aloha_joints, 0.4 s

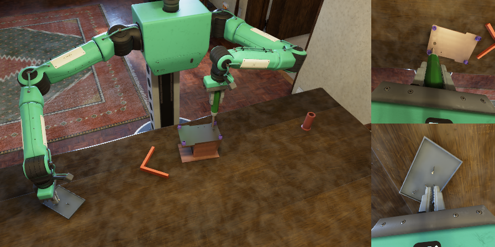R joints 67 74 -82 72 -92 74 97, 550 -660 43, 0 0 -100, 99 -15 0, 6. L joints 88 26 -74 115 95 -105 -96, 466 49 280, -1 0 -100, -9 -100 0, 29. Torso joints 604. Camera 1303 -425 1096, -65 27 -71, 36 93 2
[1.530, 0.454, -1.287, 2.001, 1.657, -1.824, -1.678, 0.26, 1.169, 1.285, -1.438, 1.256, -1.597, 1.291, 1.691, 0.05, 0.604]

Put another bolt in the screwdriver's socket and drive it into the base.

[1.498, 0.449, -1.264, 2.002, 1.636, -1.843, -1.678, 0.01, 1.168, 1.284, -1.438, 1.255, -1.597, 1.291, 1.691, 0.07, 0.605]
